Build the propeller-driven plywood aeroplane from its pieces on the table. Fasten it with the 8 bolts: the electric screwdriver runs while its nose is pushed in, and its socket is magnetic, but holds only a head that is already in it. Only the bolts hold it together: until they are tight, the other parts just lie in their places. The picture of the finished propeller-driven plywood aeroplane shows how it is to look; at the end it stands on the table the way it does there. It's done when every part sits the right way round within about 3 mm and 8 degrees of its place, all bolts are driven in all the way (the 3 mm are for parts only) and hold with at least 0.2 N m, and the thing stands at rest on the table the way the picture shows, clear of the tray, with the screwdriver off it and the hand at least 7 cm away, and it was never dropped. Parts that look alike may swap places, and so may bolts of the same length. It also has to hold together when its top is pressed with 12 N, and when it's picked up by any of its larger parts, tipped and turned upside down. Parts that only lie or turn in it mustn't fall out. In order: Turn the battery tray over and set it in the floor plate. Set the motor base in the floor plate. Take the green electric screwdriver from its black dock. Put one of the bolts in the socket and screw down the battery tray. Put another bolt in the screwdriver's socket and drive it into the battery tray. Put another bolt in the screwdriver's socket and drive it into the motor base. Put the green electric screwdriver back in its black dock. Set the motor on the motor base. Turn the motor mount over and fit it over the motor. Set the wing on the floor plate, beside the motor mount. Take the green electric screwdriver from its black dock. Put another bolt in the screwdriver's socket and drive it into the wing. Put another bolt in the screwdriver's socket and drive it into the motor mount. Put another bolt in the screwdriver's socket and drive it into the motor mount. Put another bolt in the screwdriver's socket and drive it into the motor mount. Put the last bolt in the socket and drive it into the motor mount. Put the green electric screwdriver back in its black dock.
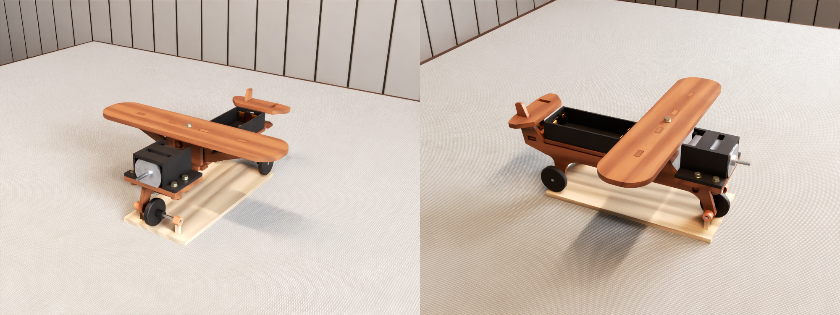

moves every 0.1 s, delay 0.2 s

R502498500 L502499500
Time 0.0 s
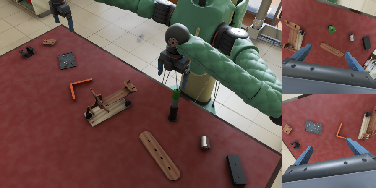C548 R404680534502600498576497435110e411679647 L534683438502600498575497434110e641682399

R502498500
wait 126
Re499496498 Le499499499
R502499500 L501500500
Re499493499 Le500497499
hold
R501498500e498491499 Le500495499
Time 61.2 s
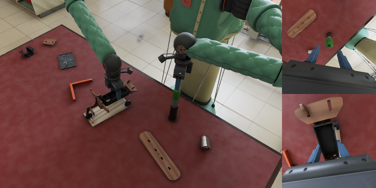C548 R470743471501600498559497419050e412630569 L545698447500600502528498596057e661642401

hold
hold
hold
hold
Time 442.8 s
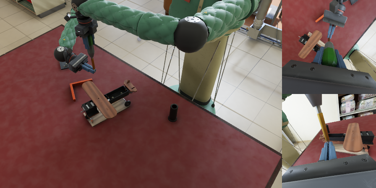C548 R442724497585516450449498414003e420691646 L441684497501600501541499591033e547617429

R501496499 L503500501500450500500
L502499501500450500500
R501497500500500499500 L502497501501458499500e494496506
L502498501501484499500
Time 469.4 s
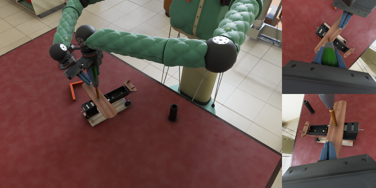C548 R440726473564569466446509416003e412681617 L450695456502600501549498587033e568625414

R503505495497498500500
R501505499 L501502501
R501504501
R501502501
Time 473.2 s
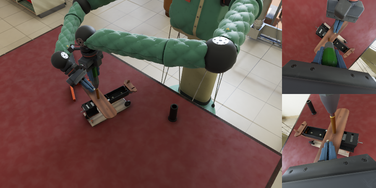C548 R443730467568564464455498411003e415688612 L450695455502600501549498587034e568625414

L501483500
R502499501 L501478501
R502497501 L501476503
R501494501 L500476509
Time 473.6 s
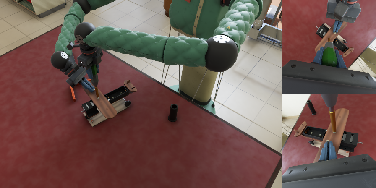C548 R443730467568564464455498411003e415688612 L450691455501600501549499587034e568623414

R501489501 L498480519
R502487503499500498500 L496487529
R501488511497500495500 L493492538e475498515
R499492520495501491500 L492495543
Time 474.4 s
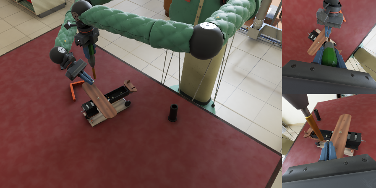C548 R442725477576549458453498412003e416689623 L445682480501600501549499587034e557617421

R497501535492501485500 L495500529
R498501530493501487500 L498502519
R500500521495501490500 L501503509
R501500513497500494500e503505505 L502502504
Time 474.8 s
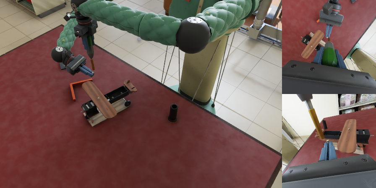C548 R440726493584524451450499413003e421695640 L441682495501600501549499587034e548617428

R501499505499500498500 L502500501e494504504
hold
hold
hold
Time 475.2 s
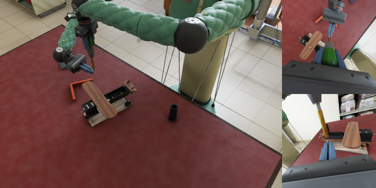C548 R440726498585516450450499414003e423696646 L441684496501600501549499587034e547618429

hold
hold
hold
hold
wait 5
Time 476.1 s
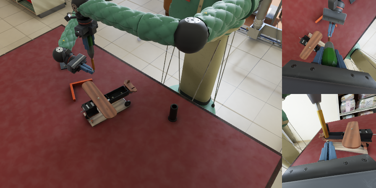C548 R440726498585516450450499414003e423695646 L441684497501600501549499587034e547617429

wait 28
R503498499
R505498498
R506497497499500500500
R506495497
R504494498
hold
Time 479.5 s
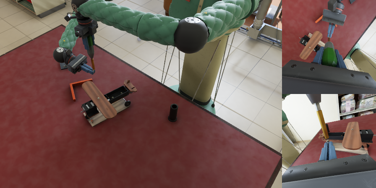C548 R441726497585515450450499414003e423696645 L441684497501600501549499587034e547617429

hold
R501498501
hold
hold
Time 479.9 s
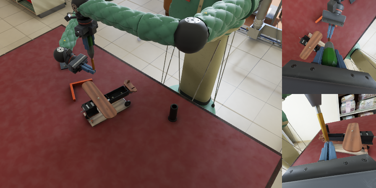C548 R442725496585515450450498414003e423696645 L441684497501600501549499587034e547617429

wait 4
R502497500
R502496500
hold
R502497499
R502497500
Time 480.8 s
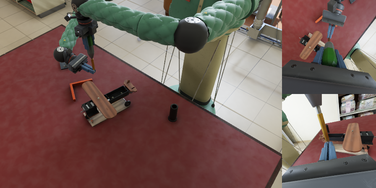C548 R442724496585515450450498414003e423696645 L441684497501600501549499587034e547617429

R502497501500500499500
R500496501
R500496499
R501496498499500500500
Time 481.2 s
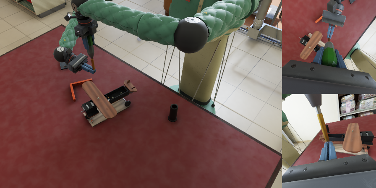C548 R442724496585515450450499414003e423696645 L441684497501600501549498587034e547617429

hold
R502497500
R503497502
R502497502
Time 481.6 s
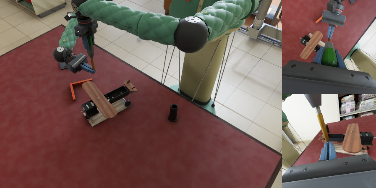C548 R442724496585515450450499414003e423696645 L441683497501600501549499587034e547617429

R501496501 L502499500500496500500
L502499500500478500500
L502499501500460500500
L502499501500452500500
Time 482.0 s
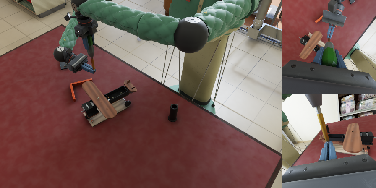C548 R442724497585515450450499414003e423696645 L441683497501600501547499588034e547617429

R501497500 L502498502500449500500e494495507
L502498502500450500500
L502498502500455499500
L502498501501478499500
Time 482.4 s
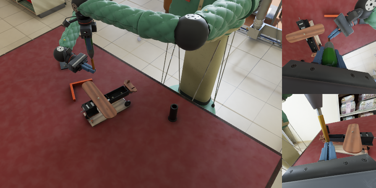C548 R442723496585515450450498414002e423696646 L442684498499600501480499598034e547614430

R502498500 L503499500501502499500
L503499500501512499500
L503499501501511500500
L502499501501506500500
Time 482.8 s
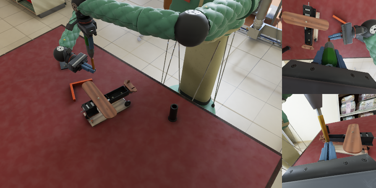C548 R442723497585515450450498414003e423696646 L442683498499600501448499585034e547612430

hold
hold
hold
hold
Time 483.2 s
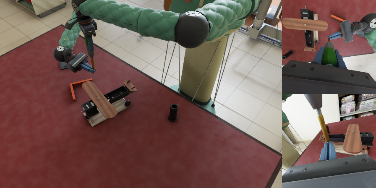C548 R442723497585515450450498414003e423696646 L442684498499600501457499590034e547613430

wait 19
R501498499500500500514
R501498499500500500509
hold
hold
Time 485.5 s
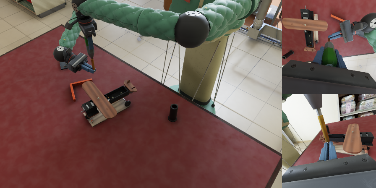C548 R442723496585515450450498414015e423696646 L442684498499600501457499590034e547612430

hold
R500498502
R496498504 L502497500500501500500
R490498507501500501500 L501497496500504500500
R485498511501500502500 L500498489499507500500
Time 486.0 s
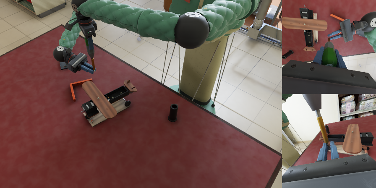C548 R441723496585515450450498414012e423696646 L442684498499600502457498590034e547613430

R480500516502500506500 L498498478499513500500
R477504521505500510500 L495499468500519500500
R474508526507500514500 L494499461501524501500
R473511529508499517500e494476510 L495500461500526501500
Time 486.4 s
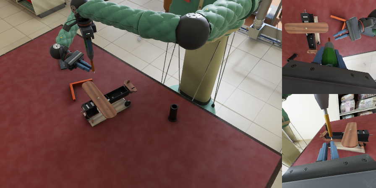C548 R435723501585519450450498414012e422693648 L441684493500600501468499595034e548614429

R471512532508499519500 L496500461500526500500
R471513532509499519500 L495500461500526500500
R471513532509499519500 L494501461500526500500
R469511531509499519500 L494502462499525501500
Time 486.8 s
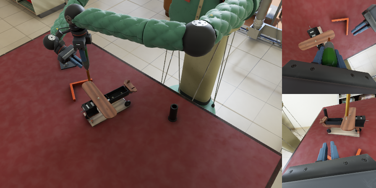C548 R422729514577544454451495413012e420681656 L438685475501600502506498600034e553618424

R469511531509499519500 L496506468499521501500
R470511532509499520500 L498510477500515500500
R470511534510498519500 L499513488500509500500
R470511535510498519500 L501515496
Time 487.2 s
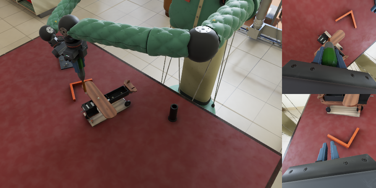C548 R408735528561570463454494411012e420672663 L435688459501600501542499591034e556622422

R469510536510498519500 L503517500
R469508535510499519500 L503515500
R468507535510499519500 L502511499
R470507533509498518500 L502505500
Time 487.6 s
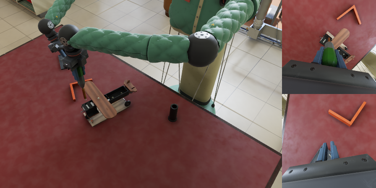C548 R391742545536591478459494409012e421663671 L434697455501600501549499587034e556627421

R472509531509498518500 L502501501
R474510528509499517500
R480512522507499513500
R487513514505499508500
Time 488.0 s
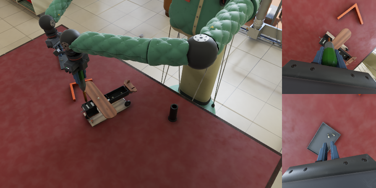C548 R379746558513599490462496408012e422659675 L434700455501600501549499587034e556629421

R494512507503499504500
R500508502501500502500
R502504500 L502498500
Re496504492
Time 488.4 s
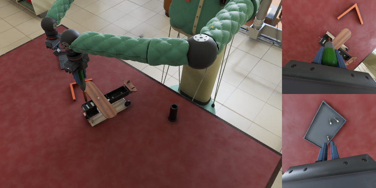C548 R372752565500600498463498407012e423660676 L434700455501600501549499587034e556629421

L502497500e492502505
Re497505493
Le492503506
L502499501500501500500
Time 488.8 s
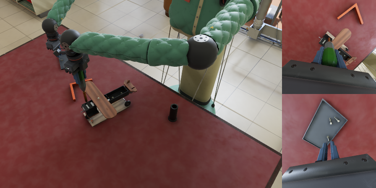C548 R372754565499600498463498407012e422659676 L434700455501600501549499587034e556629421

hold
hold
hold
hold
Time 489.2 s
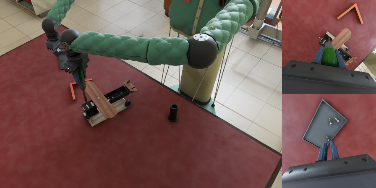C548 R372753565499600498463498407012e422660676 L434700455501600501550499587034e556628421

hold
hold
hold
hold
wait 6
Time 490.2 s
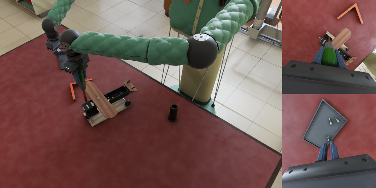C548 R372754565499600498463498407012e422660676 L434700455501600501550499587034e556628421

hold
hold
hold
hold
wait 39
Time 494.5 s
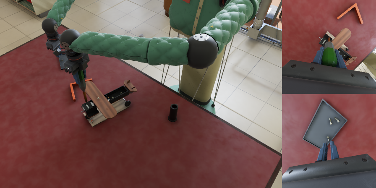C548 R372754565499600498463498407012e422660676 L434700455501600501549499587034e556628421

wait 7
R502500500 L502499499
R503503500 L503501498
R505507499 L503501498
R506510498500501500500 L502501500
R505511499 L502501501
R503510500 L501501501
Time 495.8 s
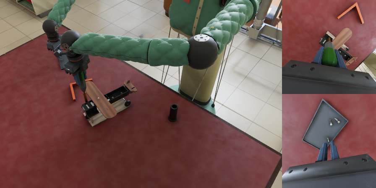C548 R373757564499600498463498407012e422661675 L435701454501600501549499587034e556629421

R503507500 L501500500
R503504500500500500497
R502500500500500500505 L502499500
hold
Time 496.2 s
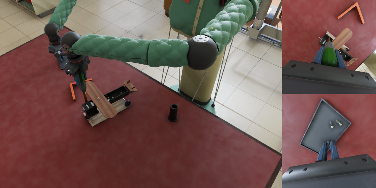C548 R374761564499600498462498407012e422663675 L435703455501600501550499587034e556629421

R501498500500500501507 L502500500
hold
R503498501 L501501500
R505497501
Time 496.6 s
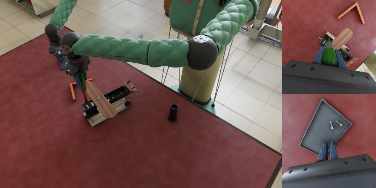C548 R374761564499600498462498407009e422663674 L435703455501600501550499587034e556630421

R506497501
R506498501
R506498501
R506498501500500500515 L502500500
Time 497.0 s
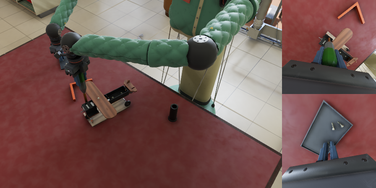C548 R375761564499600498462498407009e422662675 L435703455501600501549499587034e556630421

R505498501500500500504
hold
R501498500
hold
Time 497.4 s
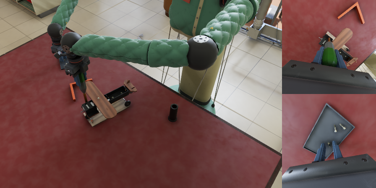C548 R377761565499600498462498407024e423662676 L435703455501600501549499587034e556630421

hold
R500498500
R498498501
R497499502
R498500501
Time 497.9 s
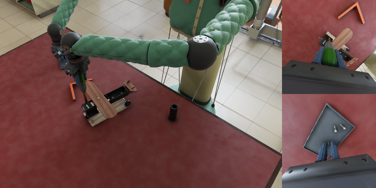C548 R377762565499600498462498407013e423662676 L435703455501600501549499587034e556630421

R499500501
R500500501
hold
hold
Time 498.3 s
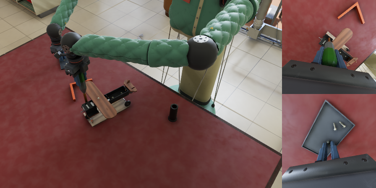C548 R376762565499600498462498407013e423662676 L435703455501600501549499587034e556630421

R501498500500500500487
hold
hold
hold
hold
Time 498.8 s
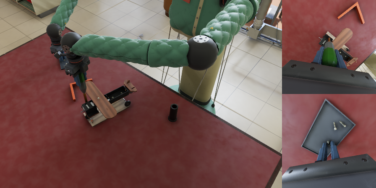C548 R376762565499600498462498407009e423662676 L435703455501600501549499587034e556630421

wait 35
L501499500
hold
L502499501
L504499501
